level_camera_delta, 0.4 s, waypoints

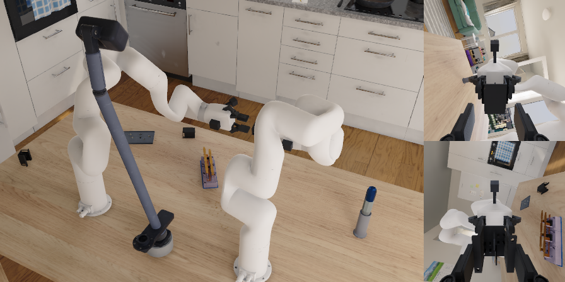R 200 971 1378, -89 0 46, 12 97 23, 54. L 118 972 1422, 89 0 -45, -12 -97 -23, 54. Camera 1240, 0 60 80, 100 0 0

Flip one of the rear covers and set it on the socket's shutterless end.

R500500500500500500491 L533498482500501501500
